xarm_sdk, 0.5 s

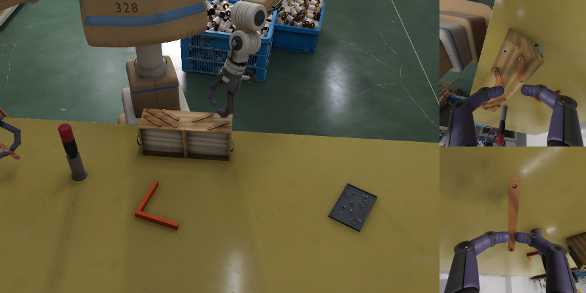R 398 -477 854, 29 35 -89, -57 81 13, 7, tips 0 -13 130, 0 10 130. L 451 138 934, 1 -34 -94, 98 18 -6, 26, tips 0 21 130, 0 -21 131. Base. Camera 1437 -134 1781, -69 20 -70, 27 96 1
right.set_servo_cartesian([398.2, -476.8, 854.3, 171.5, 25.9, -148.7])
right.set_gripper_position(46)
right.move_thumb(0.0, -13.0, 129.7)
right.move_index(0.0, 10.4, 130.3)
left.set_servo_cartesian([451.4, 138.0, 933.7, -176.5, 19.8, 101.8])
left.set_gripper_position(175)
left.move_thumb(0.0, 21.3, 130.1)
left.move_index(0.0, -21.3, 131.0)
base.move(0.0, 0.0, 0.0)

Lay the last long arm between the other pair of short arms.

right.set_servo_cartesian([398.5, -413.1, 917.5, 163.2, 34.8, -144.5])
right.set_gripper_position(0)
right.move_thumb(0.0, -8.2, 126.7)
right.move_index(0.0, 2.9, 126.0)
left.set_servo_cartesian([443.1, 135.0, 955.1, -174.4, 31.3, 101.0])
left.set_gripper_position(190)
left.move_thumb(0.0, 22.5, 130.1)
left.move_index(0.0, -21.7, 131.0)
